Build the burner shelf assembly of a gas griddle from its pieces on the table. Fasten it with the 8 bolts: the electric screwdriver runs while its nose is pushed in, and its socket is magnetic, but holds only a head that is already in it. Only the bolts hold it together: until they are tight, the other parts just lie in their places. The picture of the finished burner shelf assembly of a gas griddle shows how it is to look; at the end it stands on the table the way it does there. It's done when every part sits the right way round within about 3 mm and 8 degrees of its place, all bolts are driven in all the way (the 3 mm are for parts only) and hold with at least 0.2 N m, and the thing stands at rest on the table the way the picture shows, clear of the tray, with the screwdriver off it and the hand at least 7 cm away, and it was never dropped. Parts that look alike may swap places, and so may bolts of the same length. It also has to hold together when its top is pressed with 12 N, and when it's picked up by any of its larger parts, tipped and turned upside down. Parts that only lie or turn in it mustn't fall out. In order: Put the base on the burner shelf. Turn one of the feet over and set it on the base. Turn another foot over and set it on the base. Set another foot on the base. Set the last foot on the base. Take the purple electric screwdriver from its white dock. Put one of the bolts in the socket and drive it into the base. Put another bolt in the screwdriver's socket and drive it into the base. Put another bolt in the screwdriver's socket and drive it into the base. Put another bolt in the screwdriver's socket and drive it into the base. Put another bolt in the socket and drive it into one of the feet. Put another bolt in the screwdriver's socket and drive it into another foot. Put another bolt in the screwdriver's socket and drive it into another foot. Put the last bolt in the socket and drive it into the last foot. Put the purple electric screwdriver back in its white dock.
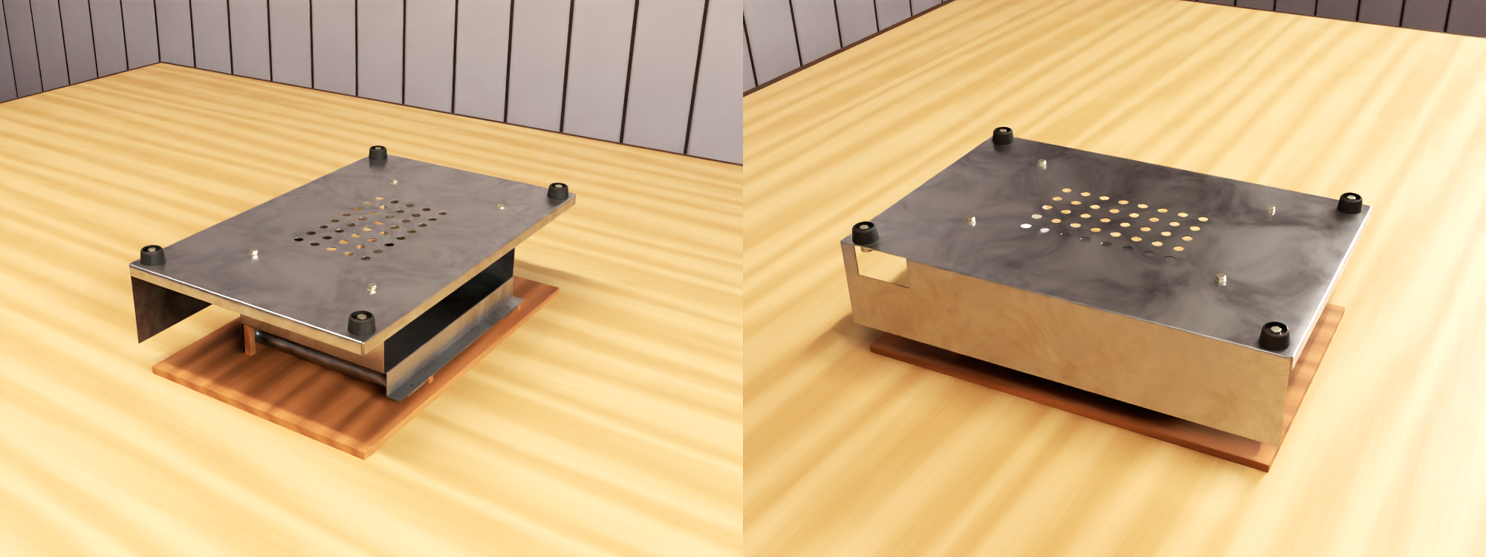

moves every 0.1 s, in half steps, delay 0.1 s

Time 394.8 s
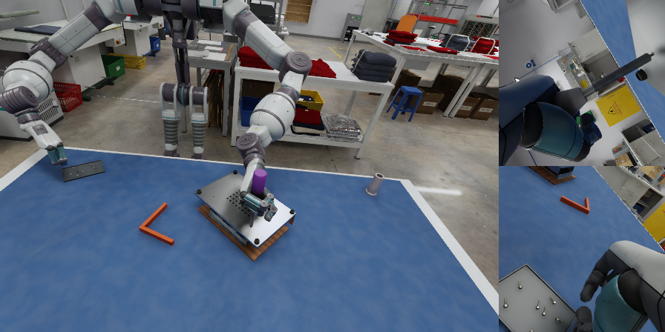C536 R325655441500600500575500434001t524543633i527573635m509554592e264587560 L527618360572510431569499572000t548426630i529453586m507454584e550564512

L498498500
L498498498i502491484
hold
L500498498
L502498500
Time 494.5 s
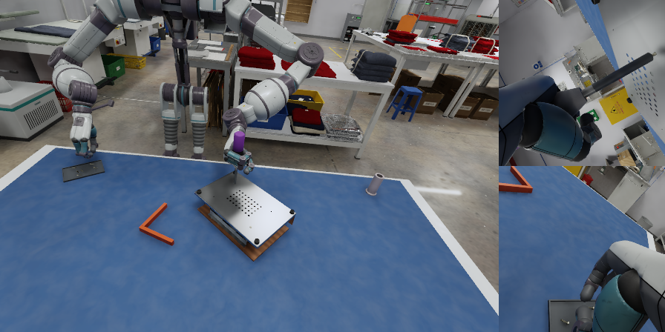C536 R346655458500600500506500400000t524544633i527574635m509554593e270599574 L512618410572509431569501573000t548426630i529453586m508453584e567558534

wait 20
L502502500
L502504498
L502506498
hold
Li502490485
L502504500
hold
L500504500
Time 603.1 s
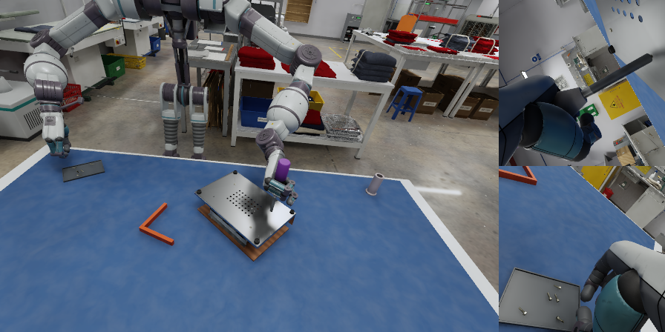C536 R322654454499600500526500403000t524543633i527574635m509554593e256581576 L545619379572508431569504573000t548426629i529453586m508453584e563560528

L502508500
hold
hold
Li502490485
L500508500
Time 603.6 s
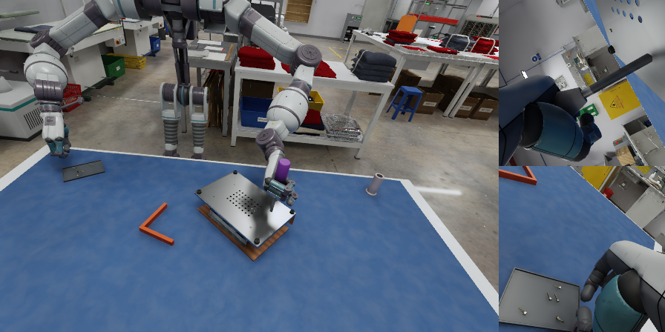C536 R322654454499600500526500403000t524543633i527574635m509554593e256581576 L545620379572508431569504573000t548426629i529453586m508453584e563560528

hold
hold
hold
hold
hold
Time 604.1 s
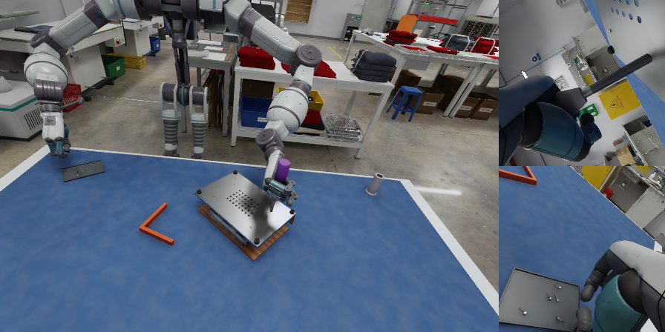C536 R322654454499600500526500403000t524543633i527574635m509554593e256581576 L545620378572508431569504573000t548426629i529453586m508453584e563560528

hold
hold
hold
Lm500489489
Li502490485
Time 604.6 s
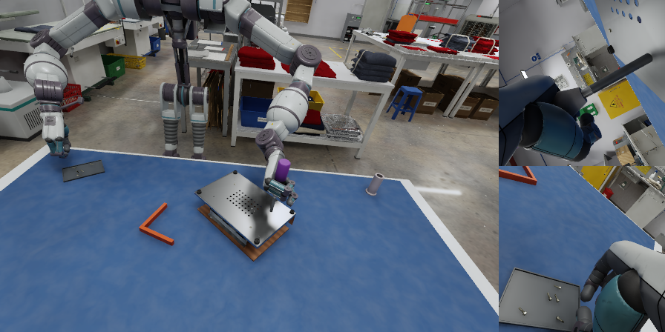C536 R322654454499600500526500403000t524543633i527574635m509554593e256581576 L545620379572508432568504573000t548426629i529453585m508454583e563560528

hold
hold
L500502502
L498500502
L498500502e500494498
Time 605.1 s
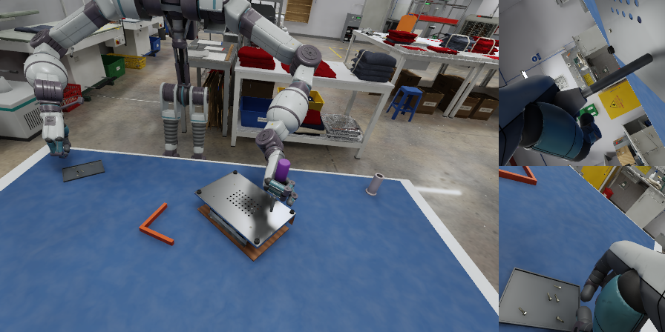C536 R322654454499600500526500403000t524543633i527574635m509554593e256581576 L545620379572508431569504573000t548426629i529453586m507453584e563560528

L497500504
L497498504
L498498502
L498496502
L498492500
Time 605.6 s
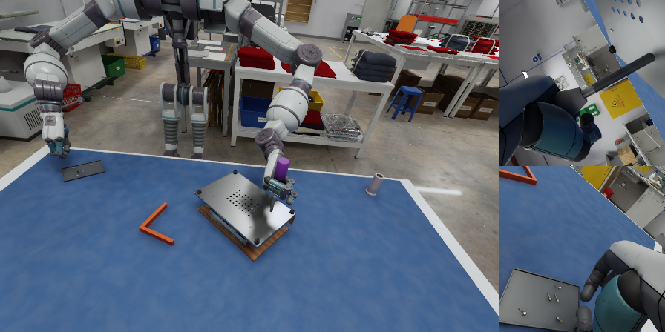C536 R322654454499600500526500403000t524543633i527574635m509554593e256581576 L545619379572507431569504573000t548426629i529453586m507453584e563559528

L500490500
L500486500
L502486502m501489489
L500490502i502490486
L500492500
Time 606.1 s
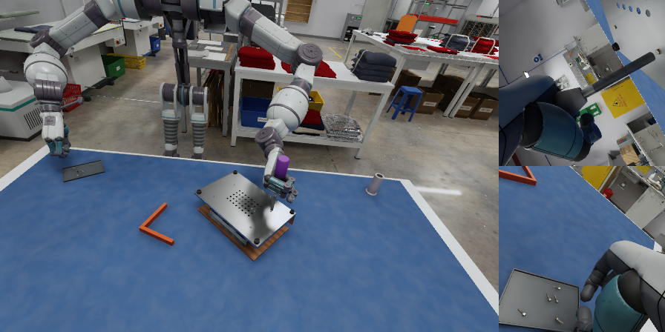C536 R322654454499600500526500403000t524543633i527574635m509554593e256581576 L544616379572506431569503572000t548426629i529453586m508453584e564558528

L500492500
hold
hold
L498498502
Lm500489489
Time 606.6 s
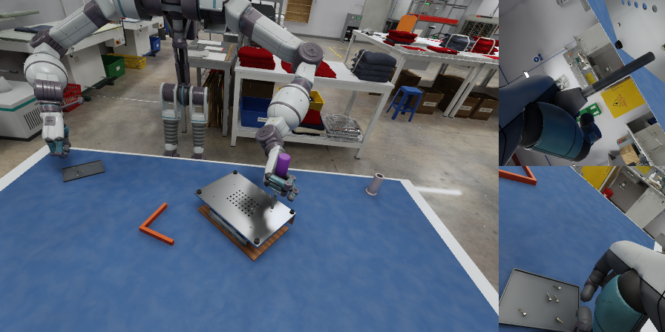C536 R322654454499600500526500403000t524543633i527574635m509554593e256581576 L545615379572506431569503572000t548426629i529453586m508453584e564557529

hold
Li502491485
hold
hold
L500500500
Lm500490488
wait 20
Li501491485
hold
hold
Lm500490489
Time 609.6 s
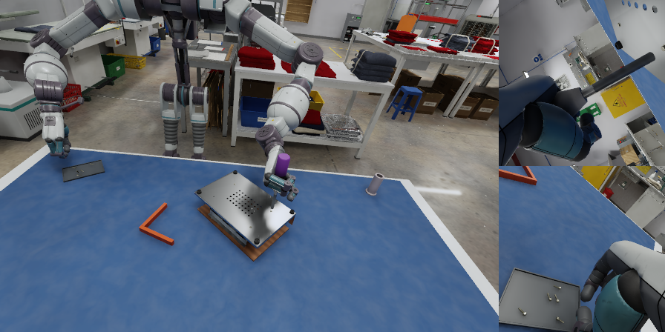C536 R322654454499600500526500403000t524543633i527574635m509554593e256581576 L545615379572506431569503572000t548426629i529453586m507453584e564557529

hold
hold
hold
Li502491485
hold
hold
hold
hold
hold
hold
hold
hold
hold
Lm500490488
hold
hold
hold
hold
hold
hold
hold
hold
hold
hold
hold
hold
hold
hold
hold
Lm501489489
hold
hold
Li502491484
hold
hold
Lm500490489
hold
hold
hold
hold
hold
Li502491485
Lm500490488
hold
hold
hold
hold
hold
hold
Li501491485
hold
hold
Lm500489489
hold
hold
hold
hold
hold
hold
hold
Li502491485
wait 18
Lm501490488
hold
Li502490485
hold
hold
hold
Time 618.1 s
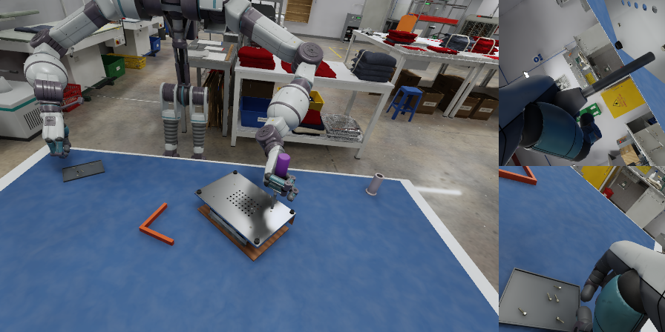C536 R322654454499600500526500403000t524543633i527574635m509554593e256581576 L545615379572506431569503572000t548426629i529453586m508453584e564557529

hold
Lm500490489
hold
hold
hold
hold
hold
hold
hold
hold
hold
hold
hold
hold
hold
Lm500489489
hold
hold
hold
hold
hold
hold
hold
hold
hold
hold
hold
hold
hold
hold
hold
hold
hold
hold
hold
hold
hold
Lm499490488
hold
Lm500490488
hold
hold
hold
hold
hold
Li501490486
hold
hold
hold
hold
hold
Li502490485
hold
hold
hold
hold
Lm501490489
hold
hold
hold
hold
hold
hold
hold
Li502490485
hold
hold
hold
Lm500489489
hold
hold
hold
hold
hold
hold
hold
hold
hold
hold
hold
hold
Lm500490488
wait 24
Lm500489489
hold
hold
hold
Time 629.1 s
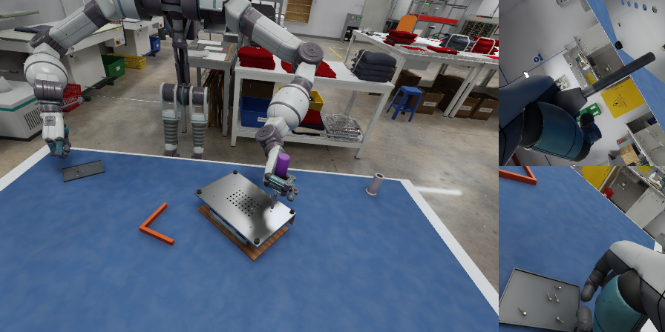C536 R322654454499600500526500403000t524543633i527574635m509554593e256581576 L545615379572506431569503572000t548426629i529453586m508453584e564557529

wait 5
R500506500498500500500t500499500
R502522502
R503542505494498497500t500498500i500502500
R505562505492498497500 Lm500490488
R507566505492498497500
R505558505494500497500
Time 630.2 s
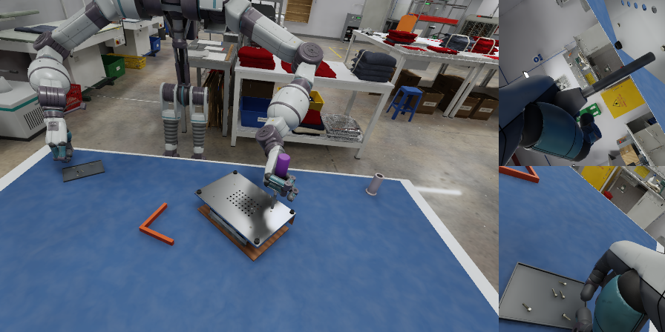C536 R323662454500600497527497404003t524541633i527575635m509554593e258585578 L545615379572506431569503572000t548426629i529453586m508453584e564557529

R502540502496500499500
R500526502
R500512500
R500504500
hold
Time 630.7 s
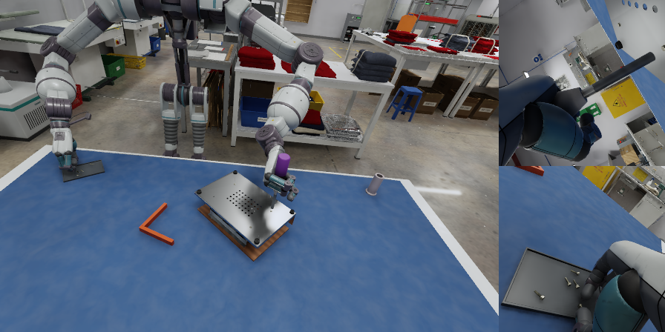C536 R324672455501600494527494404003t524541633i527576635m509554593e262590580 L545615379572506431569503572000t548426629i529453586m507453584e564557529

hold
Li502491485
Rt501499501
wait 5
R500502498t500499500
R501502494
R503500492
R503500492
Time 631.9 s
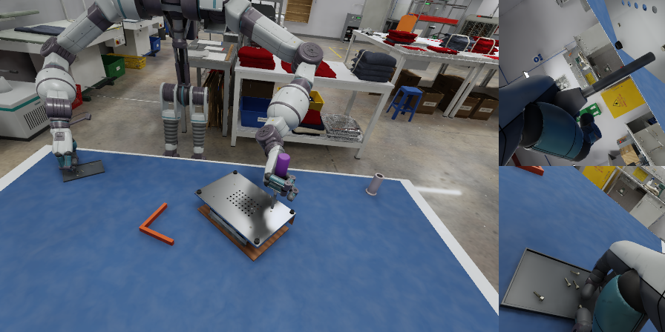C536 R324672454501600494527494404005t524540633i527576635m509554593e262590579 L545615379572506431569503572000t548426629i529453586m507453584e564557529

R501502492 Lm501489489
R501502494
R501500494
R501500494t500500501
R501500494
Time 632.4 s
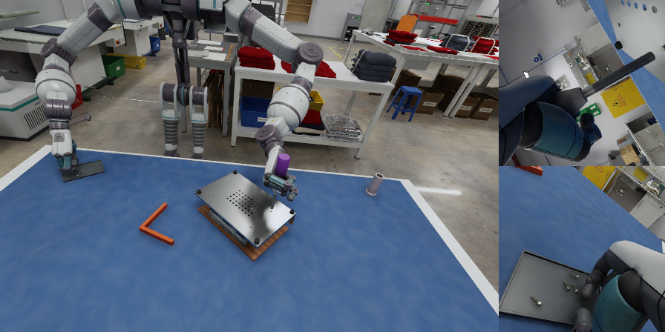C536 R324672452501600494527494404005t524540633i527576635m509554593e263591578 L545615379572506431569503572000t548426629i529453586m508453584e564557529

R501500494t500501500
R501500494
R501500494 Lm500490489
hold
hold
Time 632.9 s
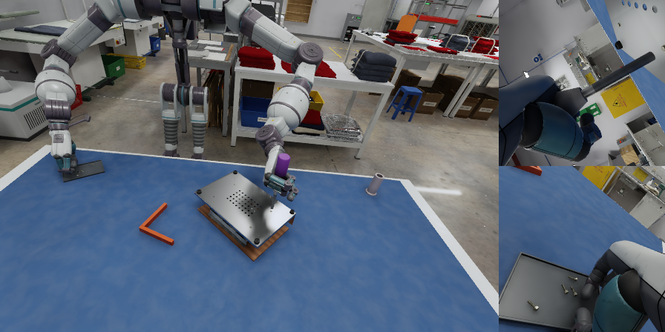C536 R325672451501600494527494404004t524541634i527576635m509554593e263592577 L545615379572506431569503572000t548426629i529453586m508453584e564557529

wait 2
Li501490485
hold
R500498500
R500494500
R500486502 Lm500490488
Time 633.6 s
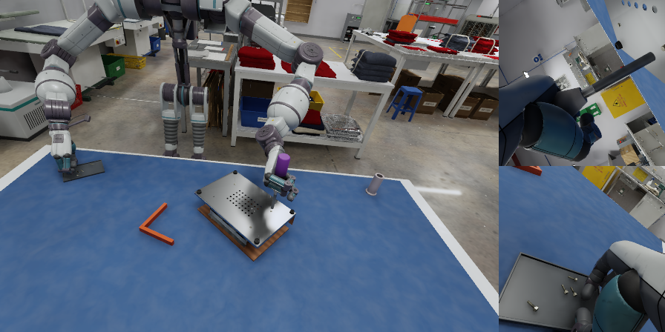C536 R325672451501600494527494404004t524541634i527576635m509554593e263592577 L545615379572506431569503572000t548426629i529453586m508453584e564557529

R500474502
R498460502t500502500i500498500
R498440500t500502499i500498499m500500499
R500428500t500503499i500497499m500500496
R500436502t500504498i500496498 Li502491485
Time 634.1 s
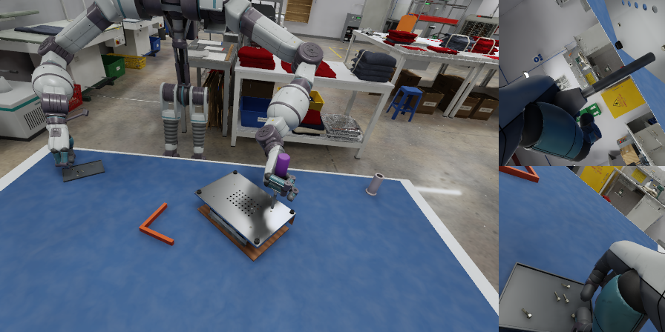C536 R325664451501600494527494404002t524542633i527574635m509554593e261588577 L545615379572506431569503572000t548426629i529453586m508453584e564557529

R500454502m500500496
R500478500t500503499i500498499m500500496
R500492500t500498502i500502502m500500503
Rm500499504
Rm500500505
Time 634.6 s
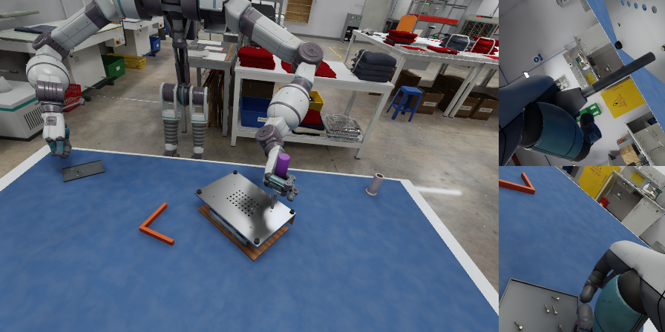C536 R325654451501600494527494404000t524546632i527571634m509554587e258583576 L545615379572506431569503572000t548426629i529453586m508453584e564557529

Rt500499500
hold
hold
hold
hold
hold
Lm500489489
hold
hold
hold
hold
hold
hold
hold
hold
hold
hold
hold
hold
hold
hold
Lm501490488
hold
hold
hold
hold
hold
hold
hold
Lm500490489
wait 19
Lm500489489
hold
hold
Li502491485
hold
hold
hold
hold
hold
hold
hold
hold
hold
Lm500490488
hold
hold
hold
hold
hold
hold
hold
hold
hold
hold
hold
hold
hold
hold
hold
hold
Lm500489489
hold
hold
hold
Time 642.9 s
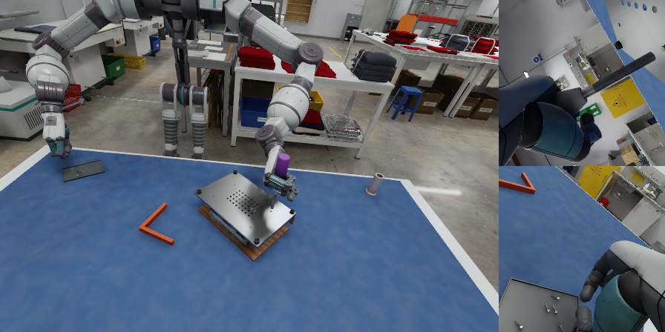C536 R325654451501600494527494404000t524543633i527573635m509554592e258583576 L545615379572506431569503572000t548426629i529453586m507453584e564557529

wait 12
Lm500490488
hold
hold
hold
hold
hold
hold
hold
hold
hold
hold
Lm501490489
Li501491485
hold
hold
hold
hold
hold
hold
hold
Lm500489489
hold
Li502491485
hold
hold
R498500500500502500500
R498500500502514500500
R498500502504526501500
R500500502506542501500
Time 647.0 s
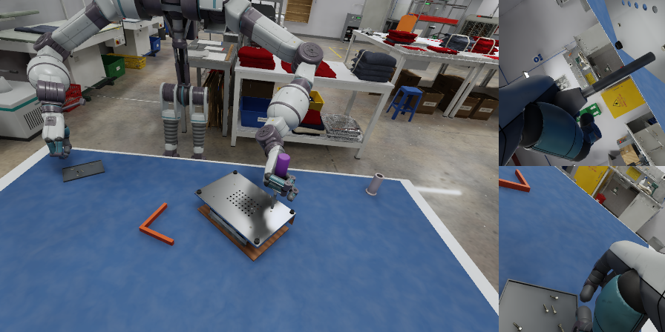C536 R324654451501600495521495402000t524543633i527573635m509554592e258584577 L544615379572506431569503572000t548426629i529453586m508453584e564557529

R500498502506552501500e540556502
R497500504506558501500 Lm500490488
R495500503504560501500
R495502505502560502500
R493502505502558502500
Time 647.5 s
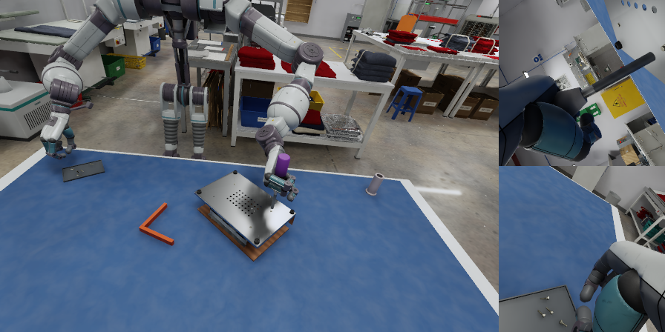C536 R324654452501600499479500402000t524543633i527573635m509554592e269598578 L545615379572506431569503572000t548426629i529453586m508453584e565557529

R493504507500546502500
R493504507499532504500
R495504505501516504500
hold
R500500500
